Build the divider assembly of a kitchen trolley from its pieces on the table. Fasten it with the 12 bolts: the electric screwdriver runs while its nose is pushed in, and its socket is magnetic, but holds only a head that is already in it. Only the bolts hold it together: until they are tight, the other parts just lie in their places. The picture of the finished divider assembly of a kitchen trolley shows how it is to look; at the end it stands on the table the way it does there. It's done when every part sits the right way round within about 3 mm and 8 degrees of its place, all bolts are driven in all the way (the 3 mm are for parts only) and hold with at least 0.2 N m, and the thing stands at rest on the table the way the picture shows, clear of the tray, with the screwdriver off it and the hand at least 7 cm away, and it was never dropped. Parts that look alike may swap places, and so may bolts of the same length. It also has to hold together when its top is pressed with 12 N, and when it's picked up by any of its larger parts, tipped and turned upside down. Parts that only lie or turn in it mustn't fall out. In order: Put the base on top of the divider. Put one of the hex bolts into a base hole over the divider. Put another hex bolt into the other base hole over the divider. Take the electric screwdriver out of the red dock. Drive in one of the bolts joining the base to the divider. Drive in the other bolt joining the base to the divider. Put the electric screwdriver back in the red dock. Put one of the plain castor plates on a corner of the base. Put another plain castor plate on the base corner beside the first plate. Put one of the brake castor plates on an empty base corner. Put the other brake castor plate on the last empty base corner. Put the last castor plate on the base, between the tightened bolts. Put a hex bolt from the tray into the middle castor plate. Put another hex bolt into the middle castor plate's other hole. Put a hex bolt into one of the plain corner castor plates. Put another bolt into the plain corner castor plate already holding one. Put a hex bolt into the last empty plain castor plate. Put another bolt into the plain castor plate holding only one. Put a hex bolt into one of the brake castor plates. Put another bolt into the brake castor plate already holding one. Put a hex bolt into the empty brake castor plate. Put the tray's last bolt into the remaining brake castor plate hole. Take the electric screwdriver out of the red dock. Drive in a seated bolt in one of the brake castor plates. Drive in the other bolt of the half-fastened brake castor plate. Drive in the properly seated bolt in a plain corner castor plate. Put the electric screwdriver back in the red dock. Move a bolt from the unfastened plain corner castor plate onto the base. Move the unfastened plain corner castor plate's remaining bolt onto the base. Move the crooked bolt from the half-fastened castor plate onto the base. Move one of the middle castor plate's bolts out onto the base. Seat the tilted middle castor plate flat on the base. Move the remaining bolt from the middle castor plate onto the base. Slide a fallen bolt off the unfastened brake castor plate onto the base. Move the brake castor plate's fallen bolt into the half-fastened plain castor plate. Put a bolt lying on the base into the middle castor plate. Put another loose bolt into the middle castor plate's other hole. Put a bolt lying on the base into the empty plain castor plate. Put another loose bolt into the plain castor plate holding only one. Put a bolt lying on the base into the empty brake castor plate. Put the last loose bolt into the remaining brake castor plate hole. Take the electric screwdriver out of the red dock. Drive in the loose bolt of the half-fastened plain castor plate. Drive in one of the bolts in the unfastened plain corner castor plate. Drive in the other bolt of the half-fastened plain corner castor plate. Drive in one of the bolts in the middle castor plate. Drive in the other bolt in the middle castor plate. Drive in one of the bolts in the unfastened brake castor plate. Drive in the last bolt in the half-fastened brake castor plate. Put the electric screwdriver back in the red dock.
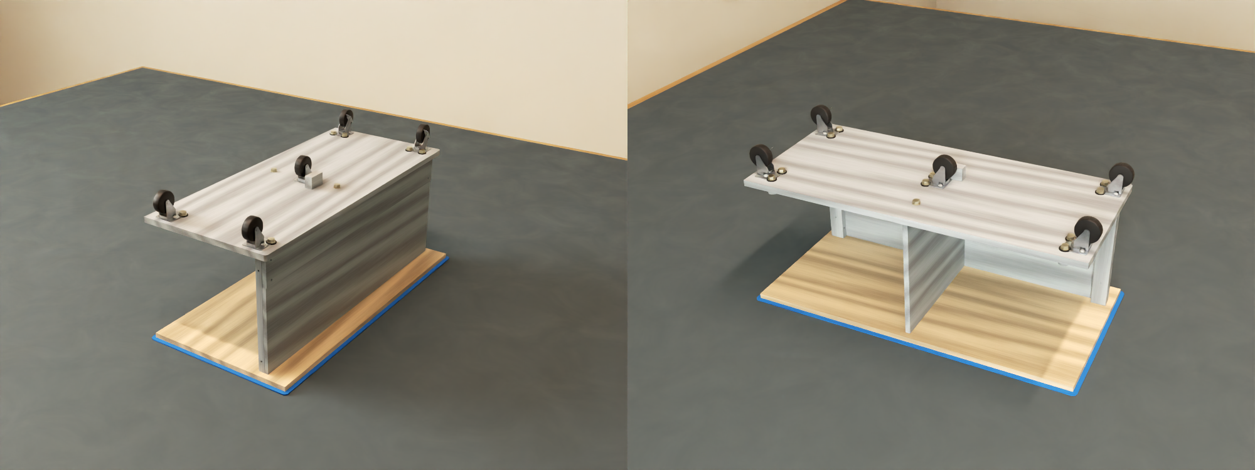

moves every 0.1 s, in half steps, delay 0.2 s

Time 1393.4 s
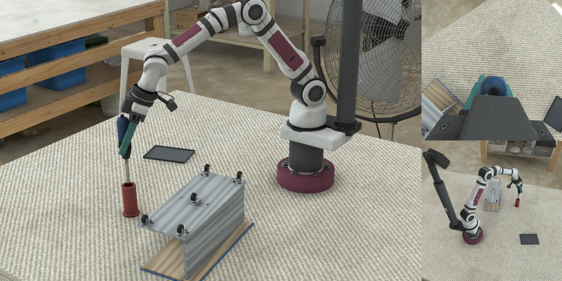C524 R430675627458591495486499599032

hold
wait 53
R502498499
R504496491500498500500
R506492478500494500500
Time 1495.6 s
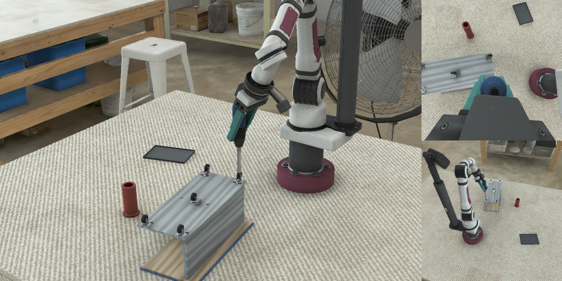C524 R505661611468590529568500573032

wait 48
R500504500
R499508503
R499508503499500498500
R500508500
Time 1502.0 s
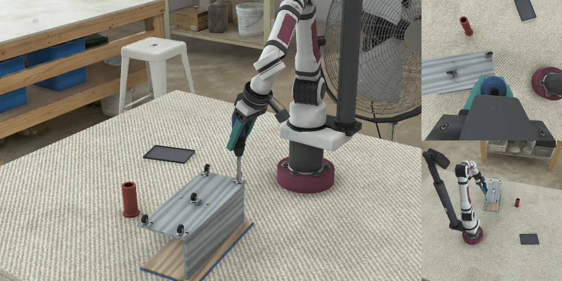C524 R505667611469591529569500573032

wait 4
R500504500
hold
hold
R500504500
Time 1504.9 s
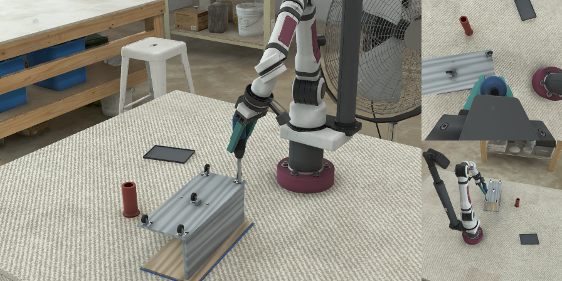C524 R505668610469590529569500573032

hold
hold
hold
R500506500
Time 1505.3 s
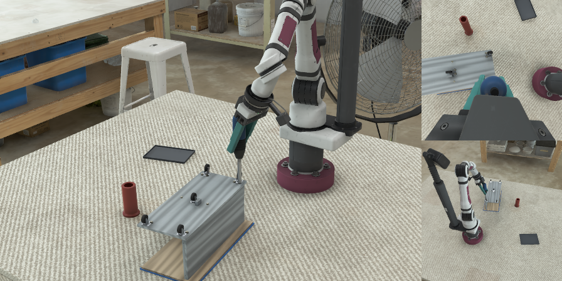C524 R505669610469590529569500573032

hold
hold
hold
hold
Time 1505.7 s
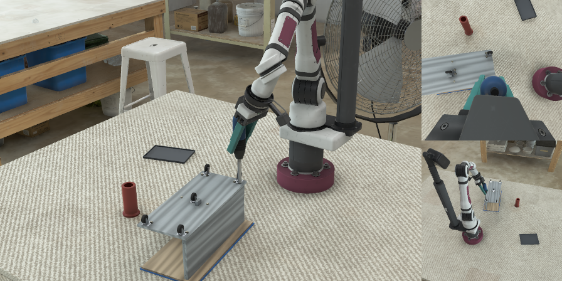C524 R505669610469590529569500573032

hold
hold
hold
hold
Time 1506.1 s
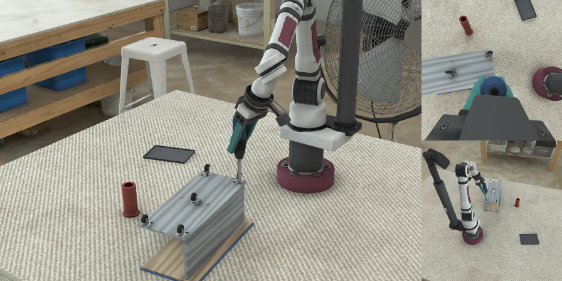C524 R505669610469590529569500573032

R500506500
hold
hold
hold
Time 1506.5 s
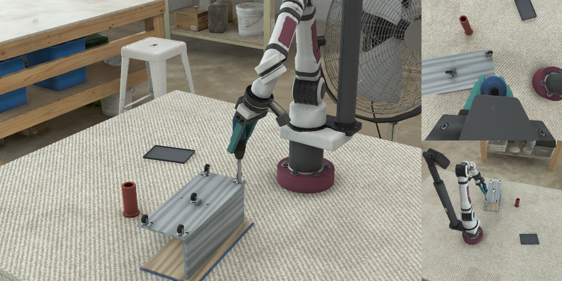C524 R505669610469590529569500573032

hold
R500506500
hold
hold
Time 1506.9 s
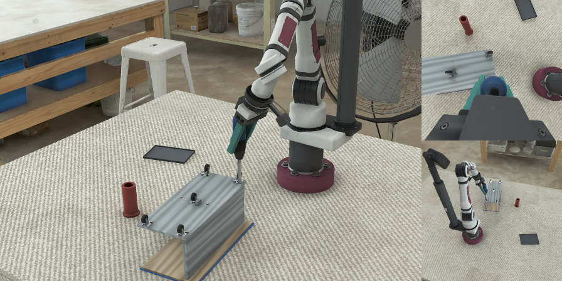C524 R505669610469590529569500573032

hold
hold
hold
hold
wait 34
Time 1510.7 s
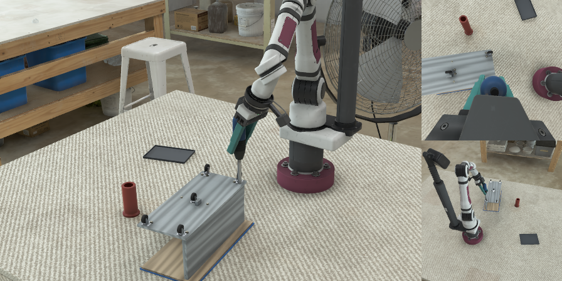C524 R505669610469590529569500573032

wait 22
R500504500
R500502500
R500500500
R500496500
R500488500
R500480500
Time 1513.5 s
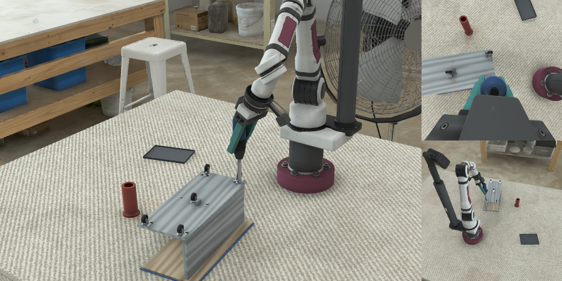C524 R505669610469590529569500573032

R500470500
R500470500
R500474500
R500480500
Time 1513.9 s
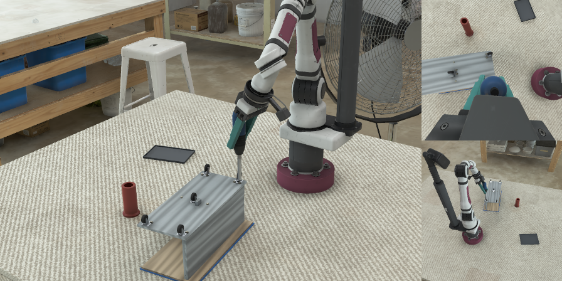C524 R505665611469591529569500573032

R499488498
R499494498
hold
hold
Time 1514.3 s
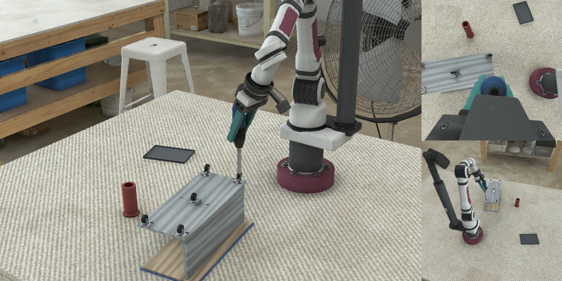C524 R505661611469590529569500573032

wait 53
R496496500500498500500
R487494501500494500500
R468490500500488500500
R445488501500480500500
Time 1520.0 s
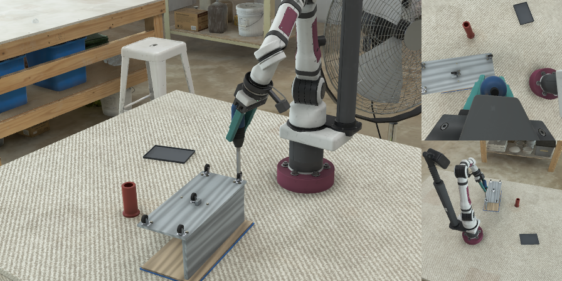C524 R504661610468590529568500574032

R424490505501472502500
R407494507501466502500
R399500510501462502500
R397504513499462503500
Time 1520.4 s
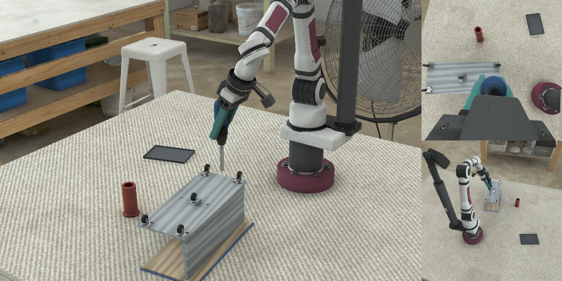C524 R491659611465591524555500584032

R397510518499464503500
R397514522499464503500
R399514526499466503500
R403514528499466503500
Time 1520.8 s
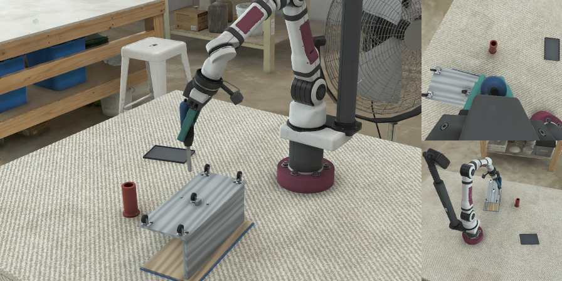C524 R470661613460591513531500595032

R404516530499468503500
R404520534499468503500
R408524537500470504500
R417526536502474503500
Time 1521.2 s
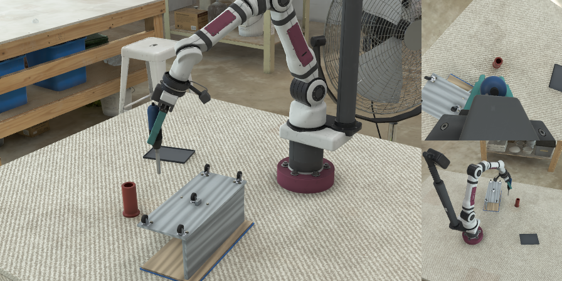C524 R449665619458591503507500600032

R431528533502478503500
R449530527502484503500
R468526516499490503500
R486518508
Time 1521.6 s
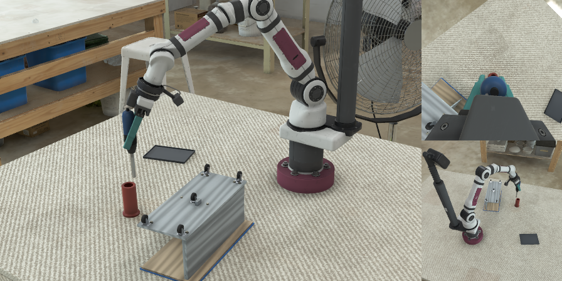C524 R433671626458590496489500599032

R497510502
hold
R500500500
hold
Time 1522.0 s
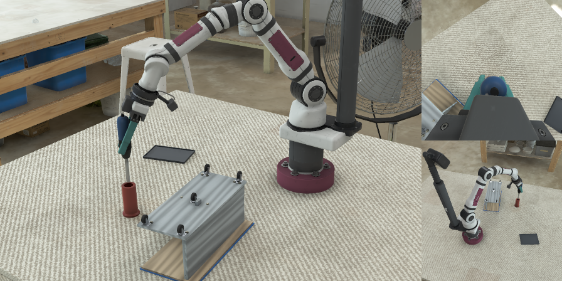C524 R430675627457590494486500599032

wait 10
R500500500
R500504500
R501512502
R501520502
R500528500
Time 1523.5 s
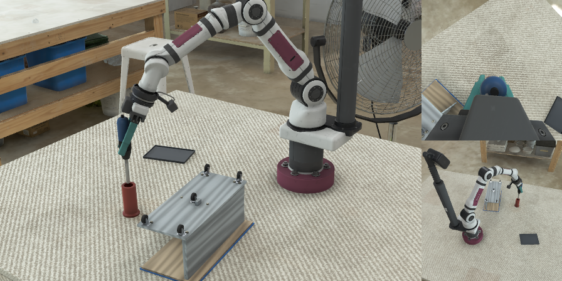C524 R430676627457590494486500599032

R502536499
R502542499500498500500
R500546500
R501546502
